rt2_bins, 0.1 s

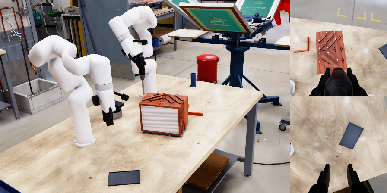R 399 -450 290, 0 0 -100, 88 -47 0, 34. L 284 -39 422, 53 8 -85, 15 -99 1, 32. Camera 1299 -1315 907, -57 73 -39, 80 59 -7

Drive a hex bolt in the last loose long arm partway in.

0 128 128 128 128 128 128 156 128 128 128 128 128 131 255
